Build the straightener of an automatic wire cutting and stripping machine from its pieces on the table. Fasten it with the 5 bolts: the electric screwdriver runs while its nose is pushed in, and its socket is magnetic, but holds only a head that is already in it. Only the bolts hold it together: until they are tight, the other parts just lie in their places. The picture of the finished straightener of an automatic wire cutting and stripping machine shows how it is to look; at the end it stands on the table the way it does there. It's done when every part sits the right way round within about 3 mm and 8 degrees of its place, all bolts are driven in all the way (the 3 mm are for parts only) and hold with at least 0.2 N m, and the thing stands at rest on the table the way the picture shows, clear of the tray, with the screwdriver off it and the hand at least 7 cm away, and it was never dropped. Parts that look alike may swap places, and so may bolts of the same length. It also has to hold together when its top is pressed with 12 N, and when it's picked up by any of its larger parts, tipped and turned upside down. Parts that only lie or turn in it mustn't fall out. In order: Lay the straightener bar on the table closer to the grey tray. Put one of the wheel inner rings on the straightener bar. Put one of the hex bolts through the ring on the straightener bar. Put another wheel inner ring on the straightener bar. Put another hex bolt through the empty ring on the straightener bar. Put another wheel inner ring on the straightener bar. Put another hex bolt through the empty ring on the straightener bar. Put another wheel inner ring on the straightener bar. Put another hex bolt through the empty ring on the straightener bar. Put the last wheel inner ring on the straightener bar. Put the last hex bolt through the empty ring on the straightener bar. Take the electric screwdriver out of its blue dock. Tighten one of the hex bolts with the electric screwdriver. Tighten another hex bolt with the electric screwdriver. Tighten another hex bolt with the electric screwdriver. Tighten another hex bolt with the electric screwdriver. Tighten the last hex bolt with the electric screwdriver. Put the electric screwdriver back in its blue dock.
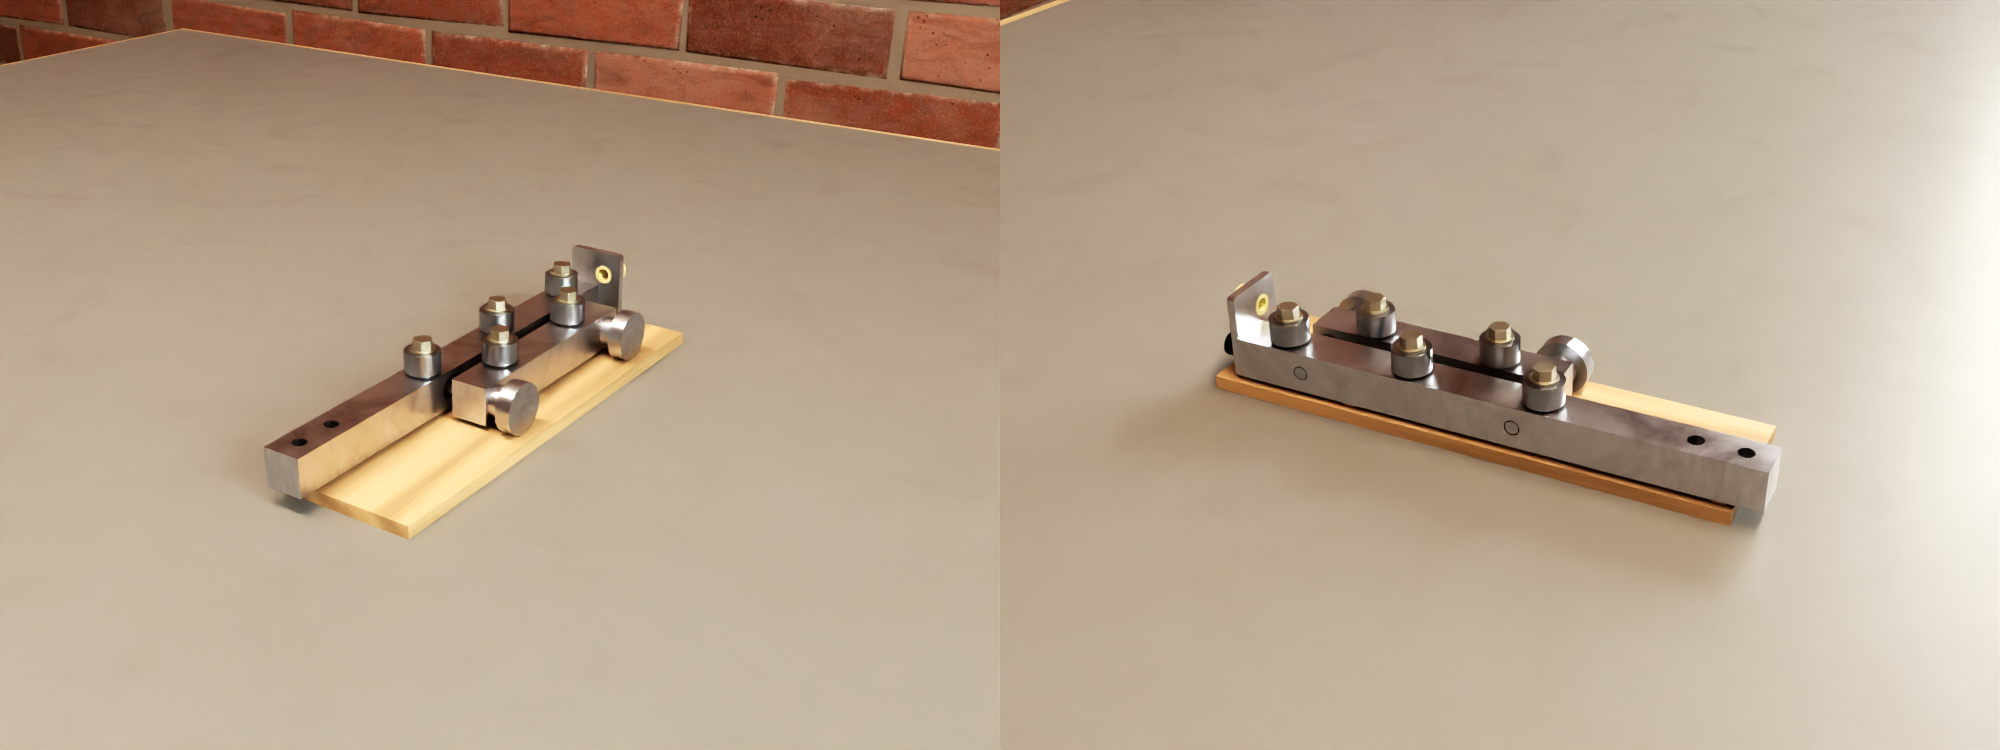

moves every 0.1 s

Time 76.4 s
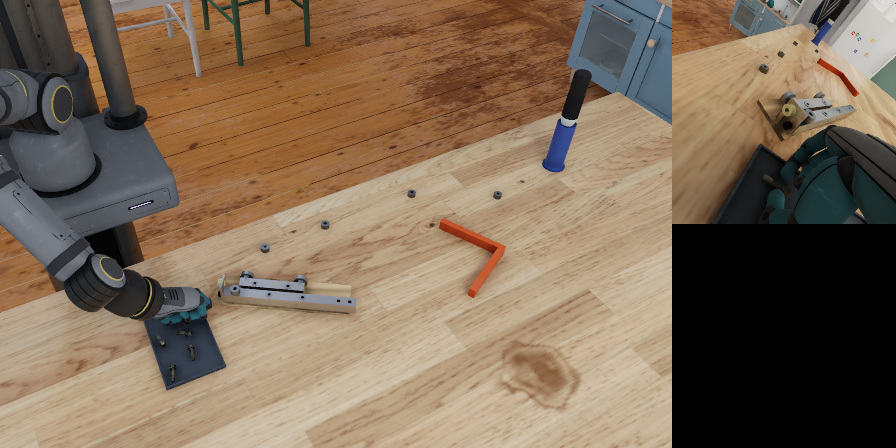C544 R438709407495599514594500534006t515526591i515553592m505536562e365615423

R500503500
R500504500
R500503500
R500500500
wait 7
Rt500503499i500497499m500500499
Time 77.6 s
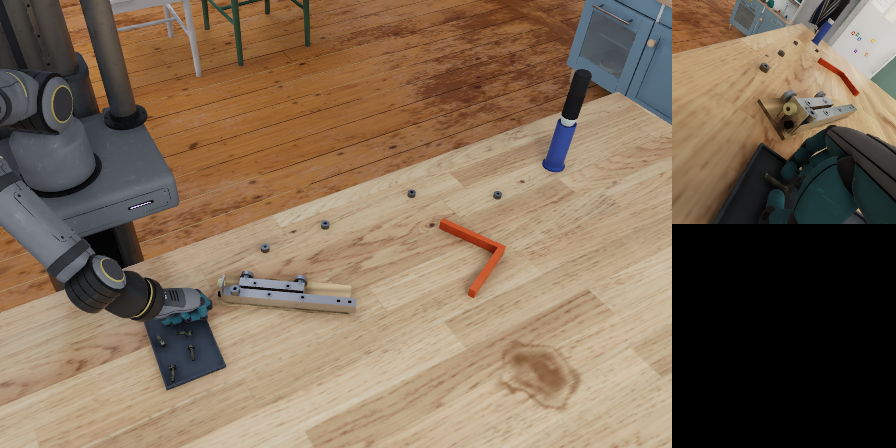C544 R438710407495599514594500534006t515526591i515553591m505536562e365616422

Rt500504498m500500497
R499500500t500505498i500496498
Rm500500497
Ri500497499m500500497
R500500500i500498500
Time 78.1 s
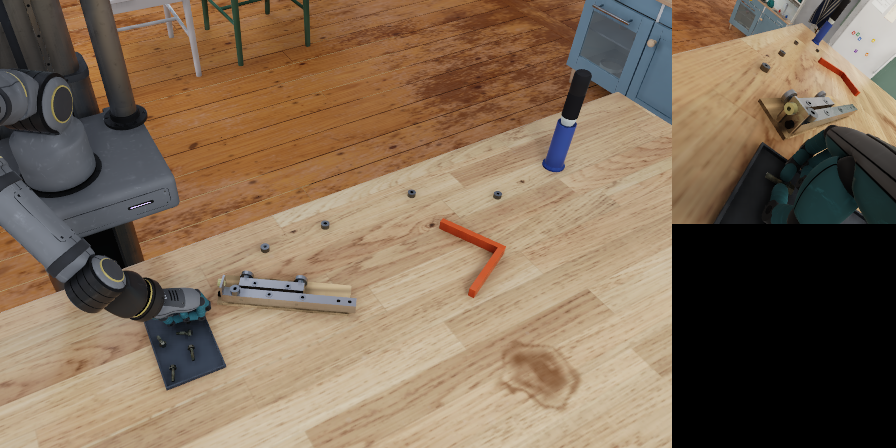C544 R438710407495599514594500534000t515531589i516548590m505536558e365616422

Rt500502500i500498500m500500497
R500501500i500498500
Rt500502500m500500497
R500501500
R500502500m500501499
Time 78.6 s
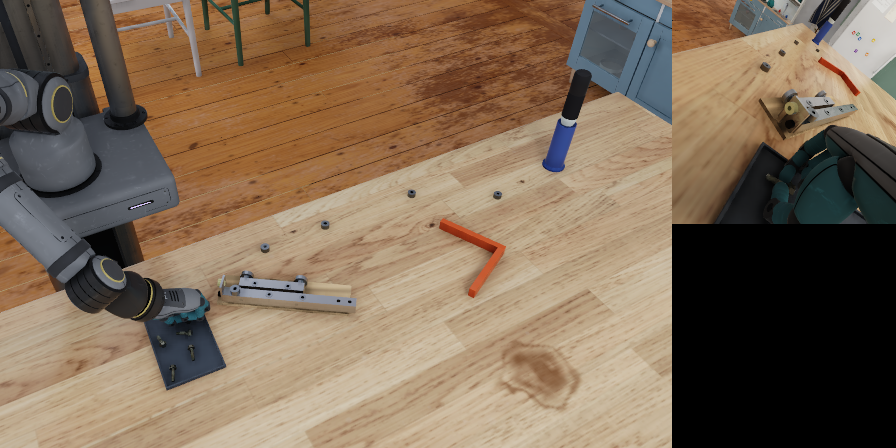C544 R438710407495599514594500534000t515533589i516547590m505536554e365616422

Rt500500501i500500501m500501501
Rt500499501m500501502
R499500500i500501501m500500503
Rt500498501m500500504
Rt500500501m500499504
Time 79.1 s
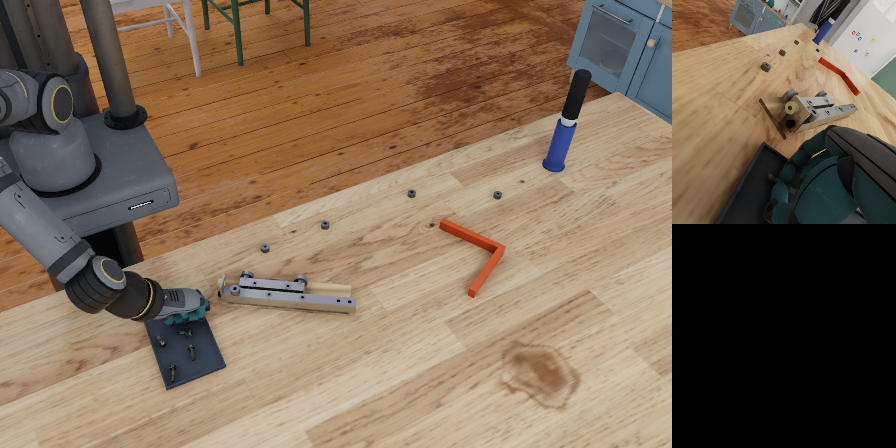C544 R438710407495599514594500534000t515532589i516548591m505537558e365616422

Rt500502499i500497499m500500501
R500501500t500503499m500500498
hold
Rm500500497
Rt501503499i501497499
R500500499m500500498
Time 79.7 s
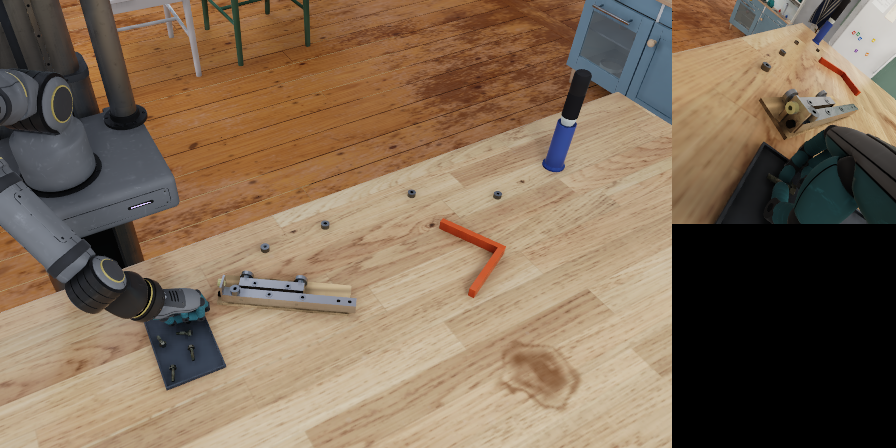C544 R438710407495599514594500534000t515533589i516546590m505537556e365616422

Rm500500498
Rt500503499
Rm500501498
Ri500497499
hold
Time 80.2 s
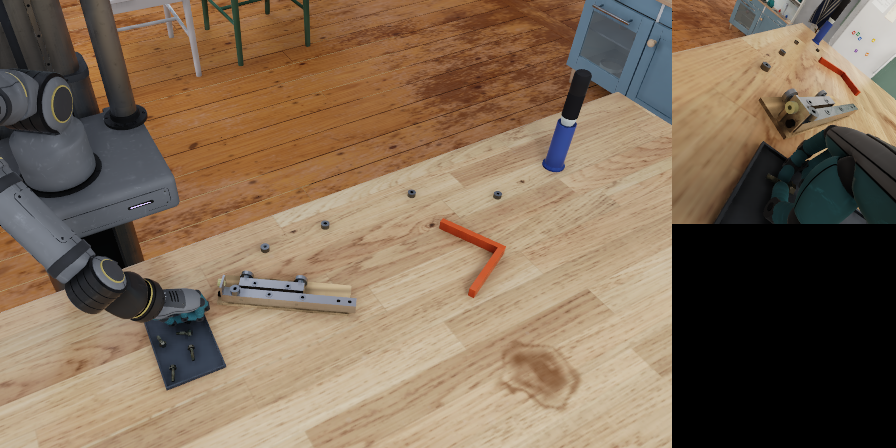C544 R438710407495599514594500534000t515533589i516546590m505538553e365616422

hold
hold
R500499500
R500493500499501501500
R501485501498503502500
R505478503493509505500
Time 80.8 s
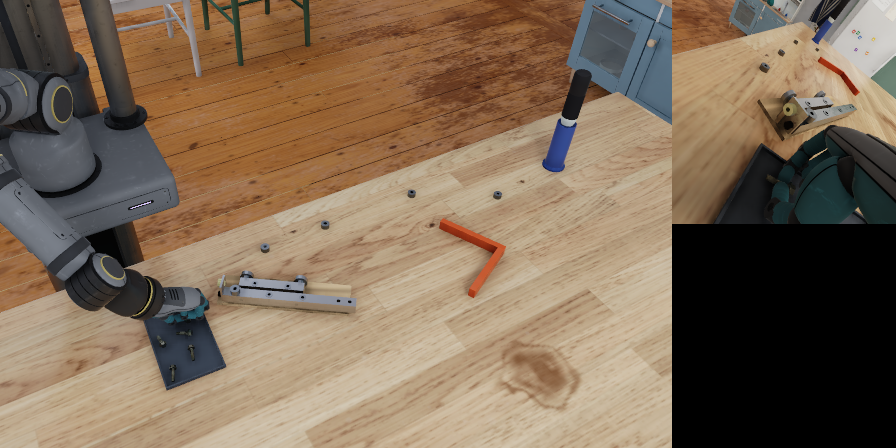C544 R438709407494599514594501533000t515533589i516546591m505538553e365614423

R509476506488516509500
R512479508484521512500
R513483509483523513500
R512486508484522512500
R511488507485519510500
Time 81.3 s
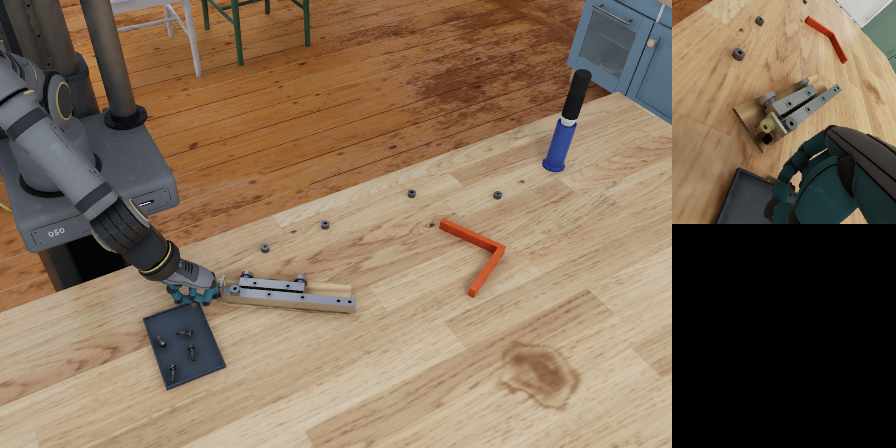C544 R442701409481598498598520506000t515533589i516546591m505538553e376598438

R510490505486517509500
R509492504488515508500
R508493504489514507500
R507494504490513507500
R507495504490513507500
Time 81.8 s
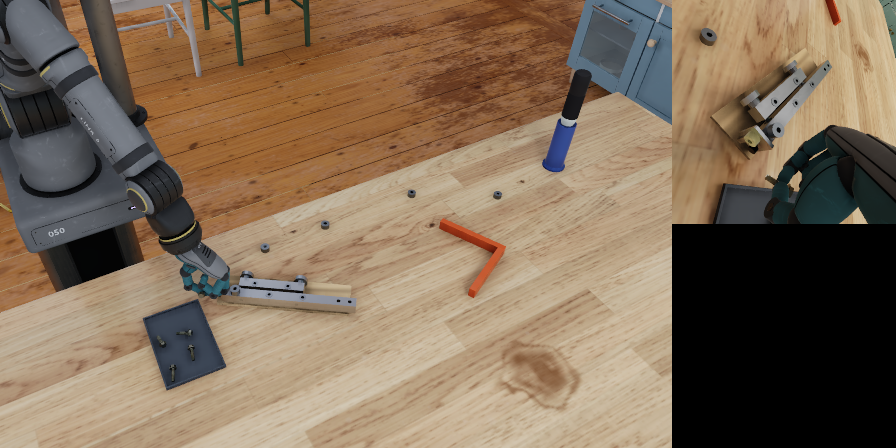C544 R445698411468594487594529481000t515533589i516546591m505538553e388592453

R507495504490513507500t501503499
R508495504490513507500
R508495504489513507500i500497498
R509495504489515508500
R510495505487517509500
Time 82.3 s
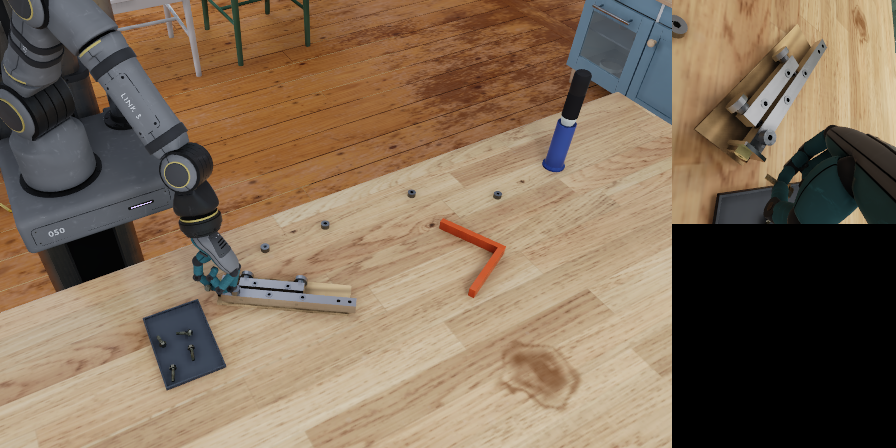C544 R447696412457588481586534462000t515533590i516546591m505538553e397593463

R512495505485520511500
R514495506482523513500
R515495506479525514500
R515497507478526514500
R514500507479526514500
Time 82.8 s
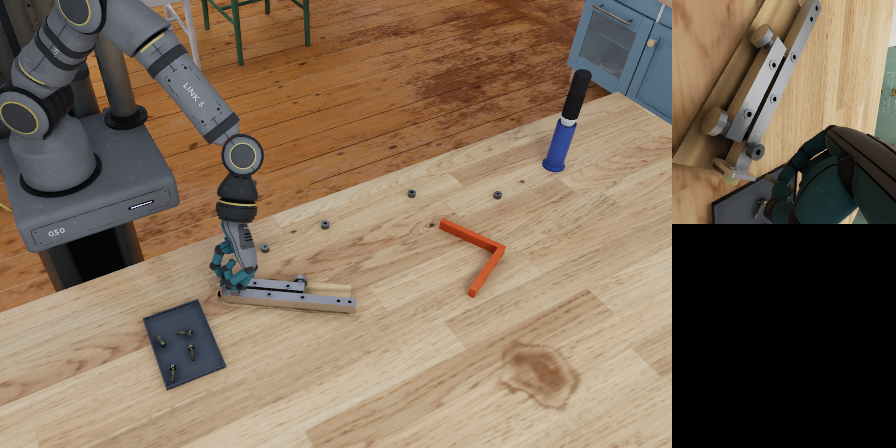C544 R452694414437575479564534431000t515533590i516546591m505538553e411600471

R513503506481524513500
R510509504486518510500
R506512503491511507500
R501511501
R500506501498502501500
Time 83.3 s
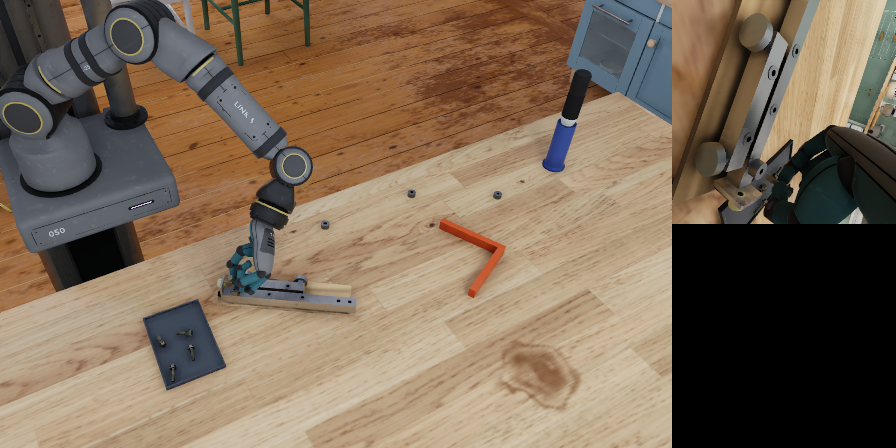C544 R455696416422560483538524411000t515533590i516546591m505538553e423614474

R499502500
hold
hold
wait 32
Ri501496498
hold
